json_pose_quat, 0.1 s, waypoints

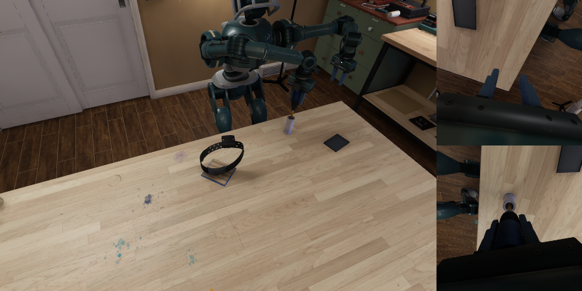R 432 75 966, 0 0 -100, 90 43 1, 38. L 399 331 996, 0 0 -100, -98 -17 0, 40. Base. Camera 1221 -645 1691, -64 26 -72, 37 93 0
{"right": {"position": [0.432, 0.075, 0.966], "rotation": [0.001, 0.535, 0.845, 0.002], "gripper": 0.038}, "left": {"position": [0.399, 0.331, 0.996], "rotation": [0.000, 0.766, -0.642, 0.001], "gripper": 0.040}, "base": [0.000, 0.000, 0.000]}

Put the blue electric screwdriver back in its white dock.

{"right": {"position": [0.432, 0.074, 0.917], "rotation": [0.002, 0.534, 0.845, 0.001], "gripper": 0.028}, "left": {"position": [0.398, 0.330, 0.996], "rotation": [0.005, 0.765, -0.644, 0.007]}}
